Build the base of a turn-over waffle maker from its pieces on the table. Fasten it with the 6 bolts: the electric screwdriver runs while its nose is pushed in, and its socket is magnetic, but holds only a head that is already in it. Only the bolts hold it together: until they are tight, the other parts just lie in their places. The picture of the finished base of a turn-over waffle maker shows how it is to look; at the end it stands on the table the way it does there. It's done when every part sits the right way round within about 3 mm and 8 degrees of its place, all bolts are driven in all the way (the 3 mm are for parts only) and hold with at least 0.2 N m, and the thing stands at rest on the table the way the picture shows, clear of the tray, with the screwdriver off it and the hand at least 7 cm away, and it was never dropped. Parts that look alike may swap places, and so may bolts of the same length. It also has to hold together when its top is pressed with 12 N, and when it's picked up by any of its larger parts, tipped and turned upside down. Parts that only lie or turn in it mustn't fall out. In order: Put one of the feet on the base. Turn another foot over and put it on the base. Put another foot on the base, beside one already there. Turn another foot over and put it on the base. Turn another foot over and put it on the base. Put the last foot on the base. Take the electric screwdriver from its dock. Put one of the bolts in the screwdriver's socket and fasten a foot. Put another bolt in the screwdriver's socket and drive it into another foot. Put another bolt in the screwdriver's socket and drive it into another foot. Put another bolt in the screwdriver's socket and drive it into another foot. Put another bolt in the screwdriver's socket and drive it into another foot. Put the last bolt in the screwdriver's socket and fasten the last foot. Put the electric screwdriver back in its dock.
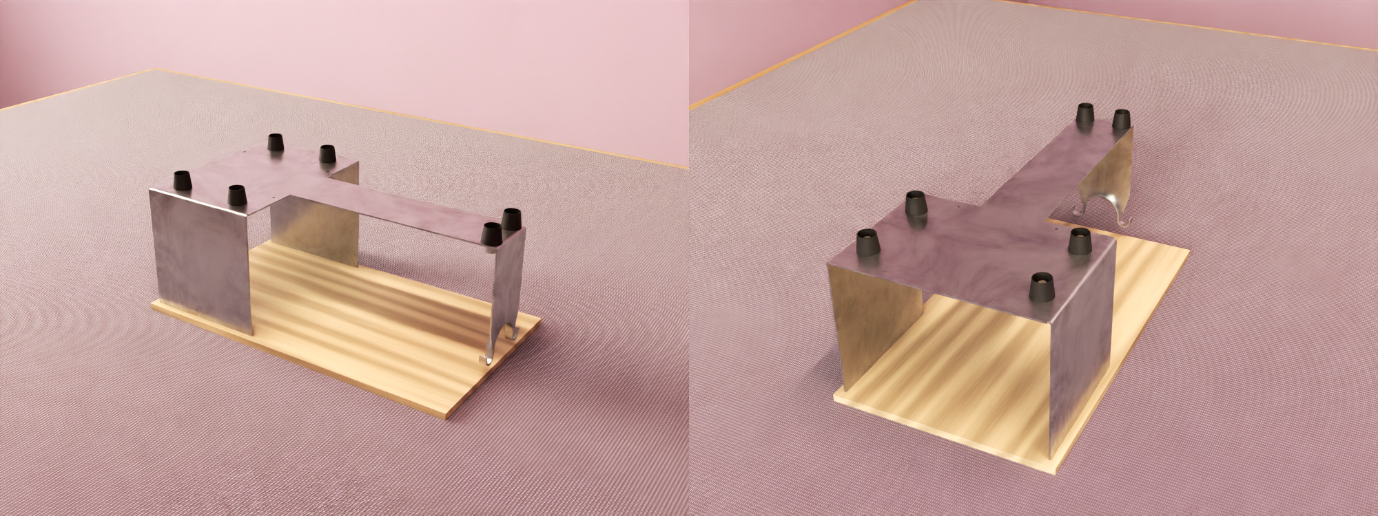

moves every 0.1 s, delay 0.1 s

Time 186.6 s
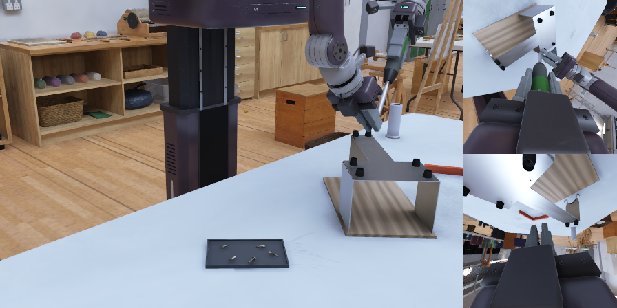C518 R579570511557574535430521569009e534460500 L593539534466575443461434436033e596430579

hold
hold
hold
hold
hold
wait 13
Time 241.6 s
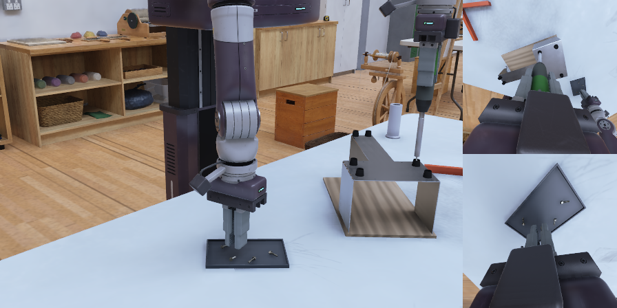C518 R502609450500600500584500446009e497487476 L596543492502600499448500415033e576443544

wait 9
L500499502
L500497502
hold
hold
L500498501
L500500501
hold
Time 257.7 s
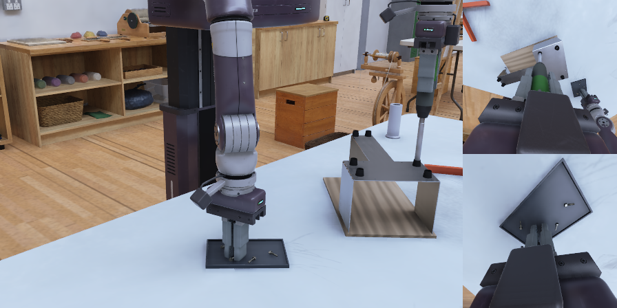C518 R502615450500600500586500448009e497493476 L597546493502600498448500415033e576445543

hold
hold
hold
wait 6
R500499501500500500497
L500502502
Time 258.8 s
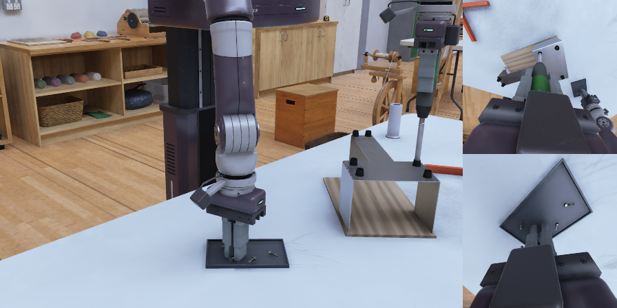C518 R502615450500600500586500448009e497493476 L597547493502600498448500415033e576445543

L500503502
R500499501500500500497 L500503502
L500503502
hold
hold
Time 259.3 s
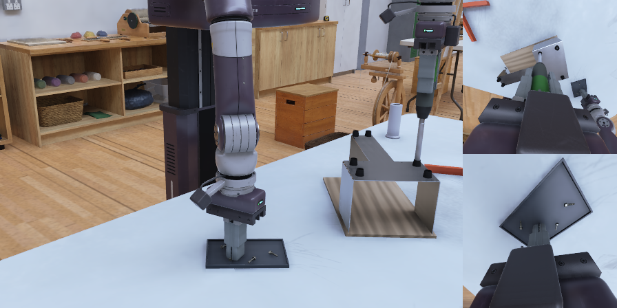C518 R502615450500600500586500448001e497494476 L597547493502600498448499415033e576445543

hold
R500499501499500500508 L500503503
hold
hold
hold
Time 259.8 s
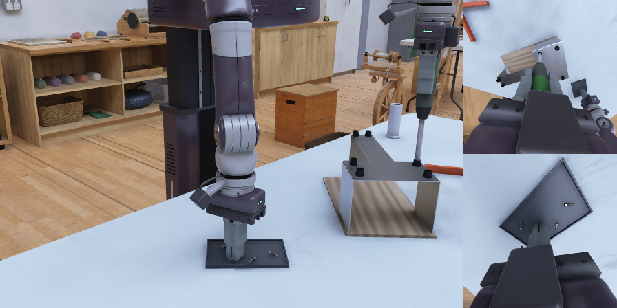C518 R502615450500600499586500448002e497493476 L597547493502600498448499415033e576445543

hold
L500503502
hold
hold
hold
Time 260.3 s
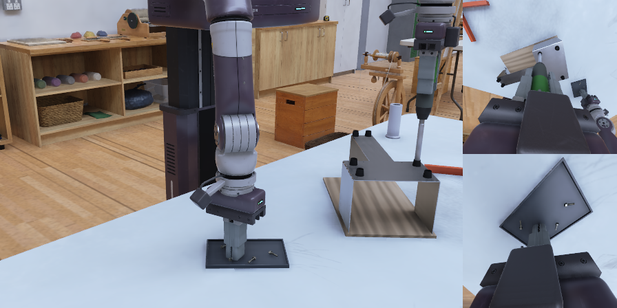C518 R502615450500600499586500448002e497493476 L597547493502600498448499415033e576445543

R501500501
R501502501
R500503501 L500503502
R500504502
R500505502
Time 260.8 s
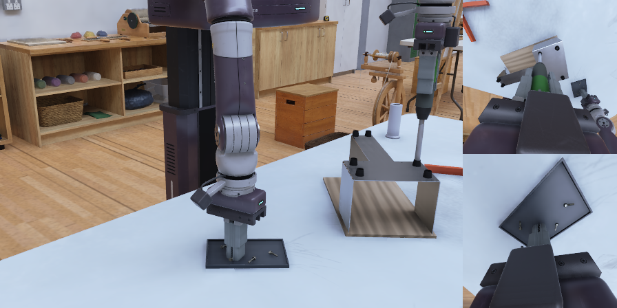C518 R502615450500600499586500448002e497494476 L597547493502600498448499415033e576445543

R500506502
R500507502
hold
R500505502 L499501502
R500502501 L499499502
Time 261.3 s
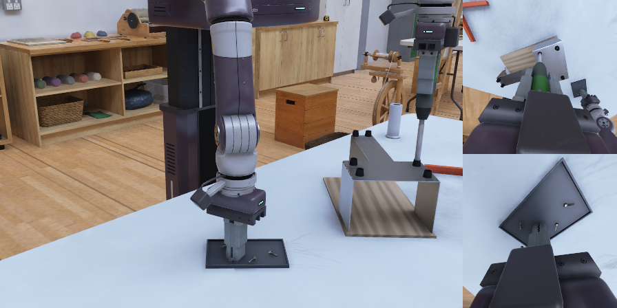C518 R502615450500600500586500448002e497494476 L597547493502600498448499415033e576446543

R500495502 L499498502501498500500
R500486502 L500498502501497500500
R500480502 L500498503500497500500
R500481501
R499488502 L499499503500500500500
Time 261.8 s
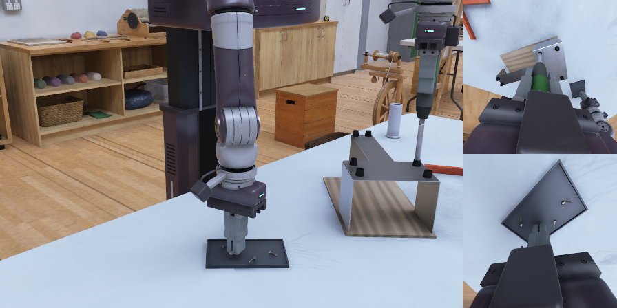C518 R502611450500600499586499448002e497489476 L597547493502600498451500413033e576445543

R499494501
hold
L500499502
hold
hold
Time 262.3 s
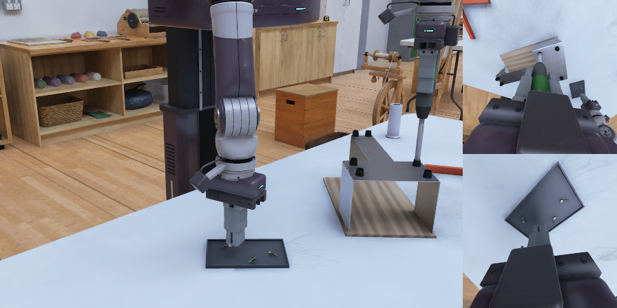C518 R502608450500600500586500448002e497486476 L597547493502600498451499413033e576444543

hold
hold
hold
hold
hold
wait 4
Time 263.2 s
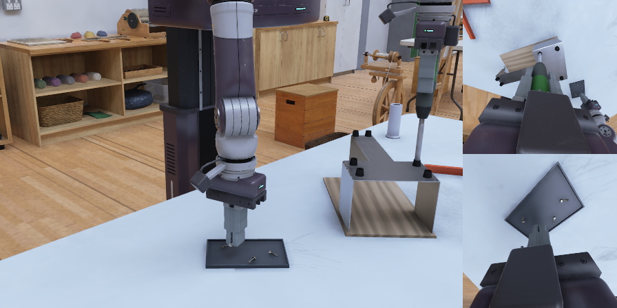C518 R502608450500600500586500448002e497486476 L597547493502600498451499413033e576444543

hold
hold
L500497502
L500495501
L500494501
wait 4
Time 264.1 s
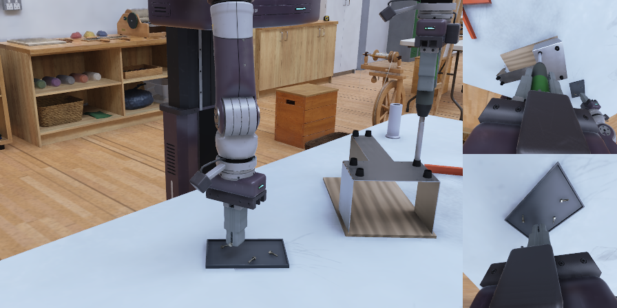C518 R502608450500600499586500448002e497486476 L597546493502600499451500413033e576444544

hold
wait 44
R501498502500500500490
R505492505501506499500 L499492502
R511484510502514498500 L500485503
R520478518504527496500 L500482504499500500500
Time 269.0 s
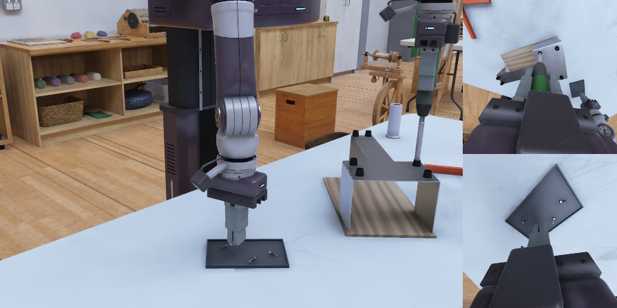C518 R503607450501600500584500445001e497484476 L597545493502600499451500413033e576443544

R528477526507538494500 L500483506498500501500
R533477529509543493500 L499487514495500503500
R534477529511544494500 L499491521492501506500
R534477529512544495500 L500493526491501507500
R535478530513544495500e514482506 L500492527490500506500
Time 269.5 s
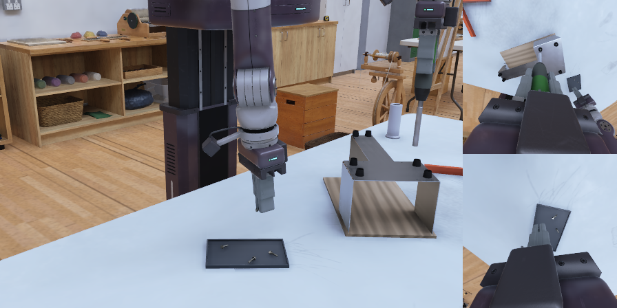C518 R518595462512599507531503405001e504472479 L597538498497600491450491414033e577434550

R535479530515543496500 L500493528490500506500
R535479529516543497500 L499495529491501506500
R534481529518542498500 L499497529491501506500
R534482530519542498500 L499494528490501507500
R535483531520541499500 L499494528489501507500
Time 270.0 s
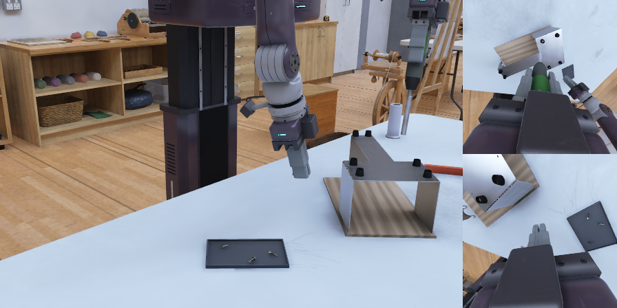C518 R537585477528595517454529416001e512463484 L597536512486595473452469418032e583424561

R536483530521541501500 L499495528489501507500
R536485531523540502500 L499496528490501506500
R537486531524539502500 L499496528490501506500
R537487531525539502500 L499496527490501506500
R537487531526538503500 L499496526490501506500e519503518
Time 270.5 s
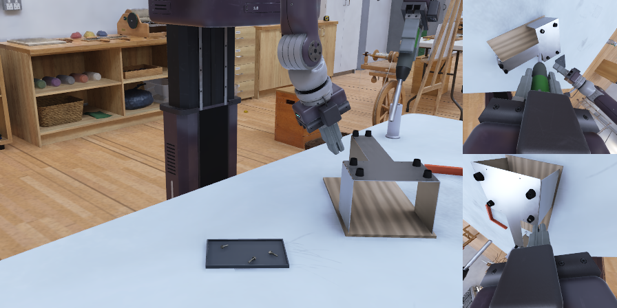C518 R556577493542587527413546485001e522459490 L597534527474585455456448427033e590422574

R536488531527536504500 L497499519492501505500
R535489530527535505500 L496503511494500504500
R529491525523529504500 L495505505496500503500
R521492518518520502500 L495505503497500502500
R511495510511511501500 L495503502498500501500
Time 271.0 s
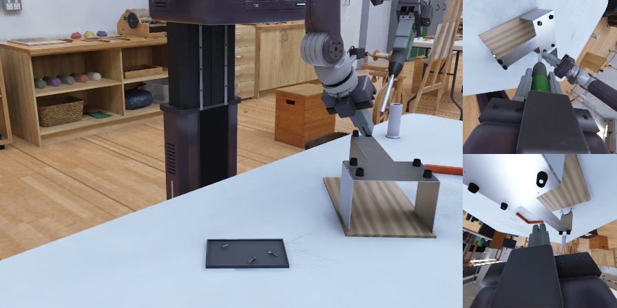C518 R576571508554577533425528559001e534459497 L596535535467576444461435435033e597425580

hold
hold
R498498501
R499499501 L499498500499500500500
R499499501
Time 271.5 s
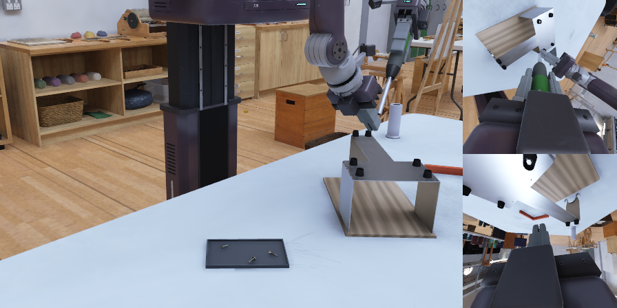C518 R578570510557574535431521569001e535459498 L595536535466575443461434436033e598426580

hold
L499499501
hold
B500496500
B500484500
B500469500
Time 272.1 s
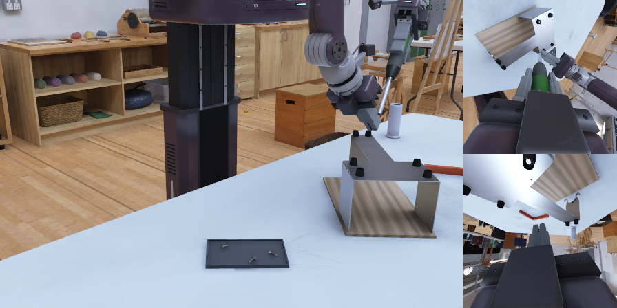C518 R578570510557574535430521569001e535459498 L595536535466574443462433436033e598427579

B500457501
B500448501
B500443500
B500444500
B500450500
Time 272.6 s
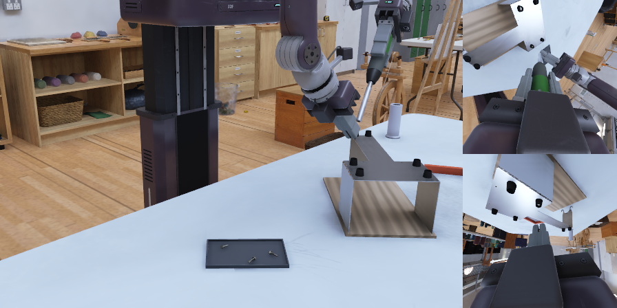C518 R561570493557574536430521569001e518459481 L577536518466575443461433436033e581427563

B500460500
B500474500
B500489500
hold
hold
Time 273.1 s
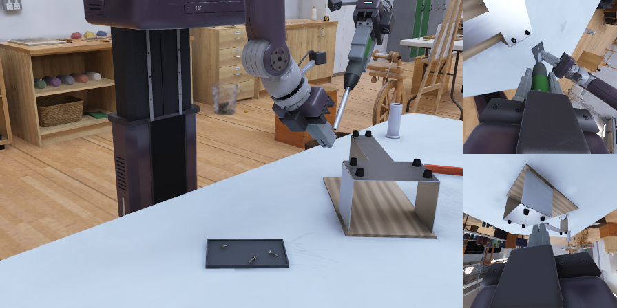C518 R548570480557574536430521569001e505459469 L564536505466575443461434436033e569427550

hold
hold
hold
hold
hold
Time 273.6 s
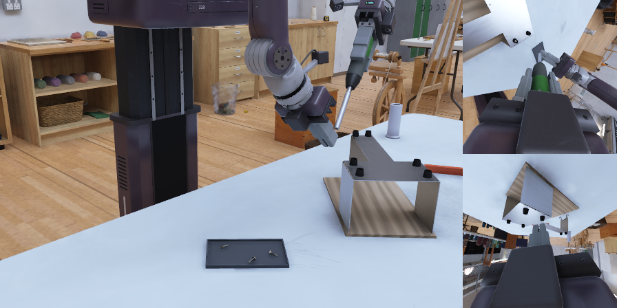C518 R549570481557574535430521569001e505459469 L565536506466574443462433436033e569427550

hold
hold
hold
R498498500
hold
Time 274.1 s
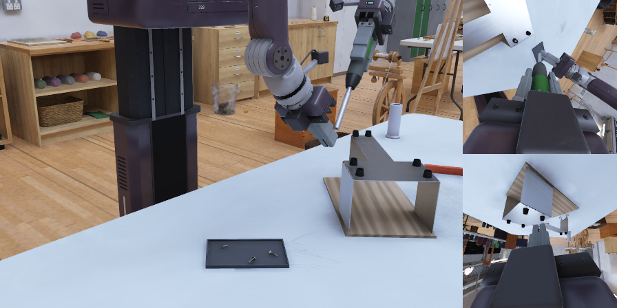C518 R549570481557574535430521569001e505459469 L565536506466574443462433436033e569427550

hold
hold
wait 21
L497498500
L496499499
L496500499
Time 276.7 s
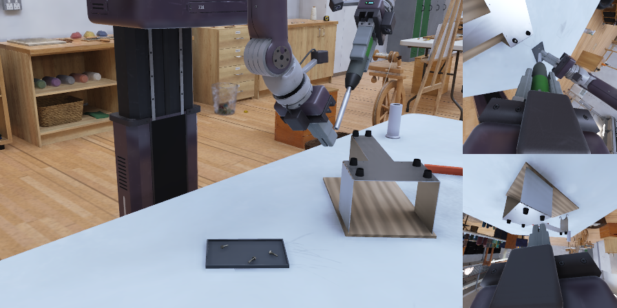C518 R549569481557574535430521569001e505459469 L565536506466574443462433436033e568427550

L497500498
L497500498
L497501499
hold
L498500500
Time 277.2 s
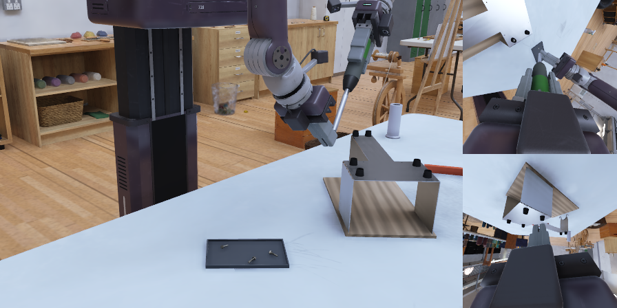C518 R549569481557574535430521569001e505459469 L564537505466574443461433436033e568427549

hold
hold
L499499500
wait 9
L499498501
L500496502
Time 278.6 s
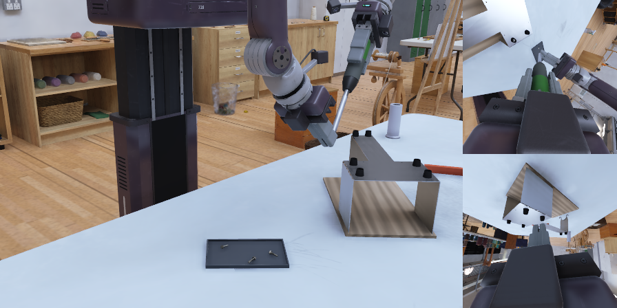C518 R549570481557574535430521569001e505459469 L564537504466575443462433436033e568428549

L500497502
hold
hold
L498500500
L498500499
